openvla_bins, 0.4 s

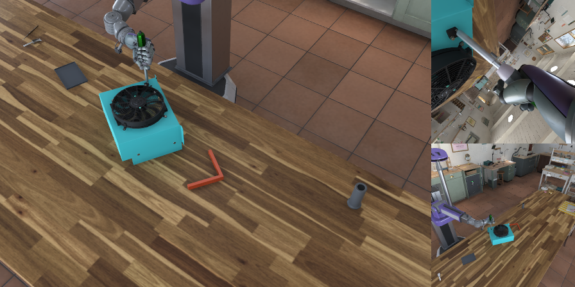R -253 -270 1606, 8 82 -56, 99 1 15, 0, tips 35 64 102, 19 32 74, 5 29 74, -8 26 69, -19 29 64. Base. Camera 1344, 0 -63 -77

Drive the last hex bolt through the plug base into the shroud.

128 129 131 128 128 128 0 128 128 128 128 128 128 128 128 128 128 128 128 128 127 128 128 128 128
